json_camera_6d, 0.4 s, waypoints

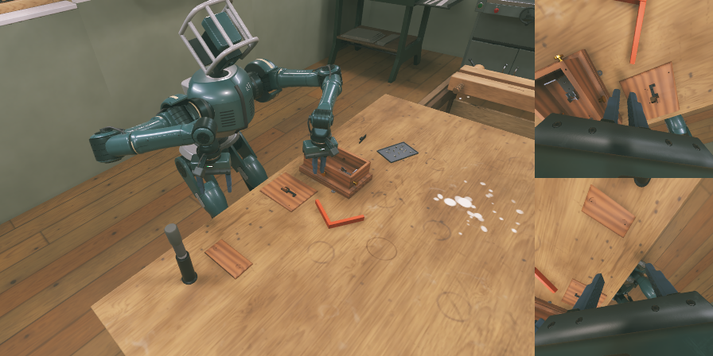R -160 33 1062, 4 77 64, -100 5 1, 73. L 184 -30 1229, 4 76 64, -99 14 -10, 15. Base. Camera 905, -5 -76 -65
{"right": {"position": [-0.160, 0.033, 1.062], "rotation": [0.027, 0.641, -0.767, -0.999, 0.051, 0.008], "gripper": 0.073}, "left": {"position": [0.184, -0.030, 1.229], "rotation": [0.165, 0.631, -0.758, -0.985, 0.138, -0.100], "gripper": 0.015}, "base": [0.000, 0.000, 0.000]}

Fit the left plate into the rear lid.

{"right": {"position": [-0.160, 0.033, 1.062], "rotation": [0.027, 0.641, -0.767, -0.999, 0.051, 0.008], "gripper": 0.073}, "left": {"position": [0.196, -0.040, 1.242], "rotation": [0.259, 0.615, -0.745, -0.965, 0.198, -0.173], "gripper": 0.018}, "base": [0.000, 0.000, 0.000]}
